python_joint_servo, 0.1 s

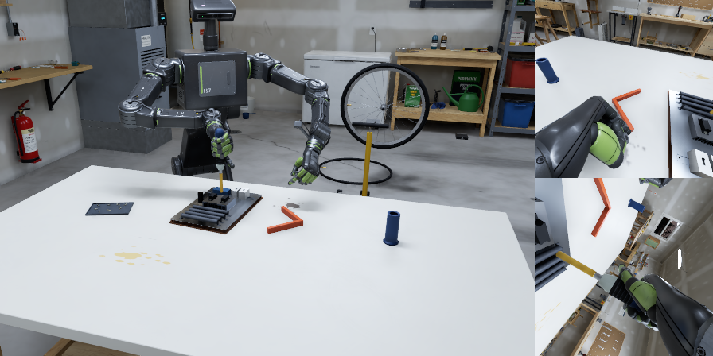R joints 66 35 -83 103 -6 -75 5, 624 -189 983, 66 -71 -26, 72 69 -7, 0, tips 65 97 77, 21 31 75, 5 28 63, -11 28 59, -27 38 70. L joints 74 30 -95 58 119 -31 13, 638 96 857, -17 -62 -77, -98 15 10, 0, tips 21 -44 80, 17 -47 124, 6 -44 74, -10 -40 66, -22 -38 60. Torso joints 424. Base. Camera 2036 -600 1476, -86 37 -36, 39 92 0
right.servo_j([1.159, 0.618, -1.446, 1.796, -0.103, -1.318, 0.082])
right.gripper.move(0.000)
right.move_thumb(0.065, 0.097, 0.077)
right.move_index(0.021, 0.031, 0.075)
right.move_middle(0.005, 0.028, 0.063)
right.move_ring(-0.011, 0.028, 0.059)
right.move_little(-0.027, 0.038, 0.070)
left.servo_j([1.299, 0.523, -1.664, 1.009, 2.072, -0.537, 0.229])
left.gripper.move(0.000)
left.move_thumb(0.021, -0.044, 0.080)
left.move_index(0.017, -0.047, 0.124)
left.move_middle(0.006, -0.044, 0.074)
left.move_ring(-0.010, -0.040, 0.066)
left.move_little(-0.022, -0.038, 0.060)
torso.move(0.424)
base.move(0.000, 0.000, 0.000)

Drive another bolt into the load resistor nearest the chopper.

right.servo_j([1.170, 0.683, -1.445, 1.815, -0.079, -1.172, 0.054])
right.move_thumb(0.064, 0.096, 0.080)
right.move_index(0.021, 0.031, 0.070)
right.move_middle(0.005, 0.031, 0.059)
right.move_ring(-0.011, 0.030, 0.055)
right.move_little(-0.027, 0.039, 0.068)
left.move_thumb(0.022, -0.044, 0.080)
left.move_middle(0.006, -0.043, 0.075)
left.move_ring(-0.010, -0.040, 0.065)
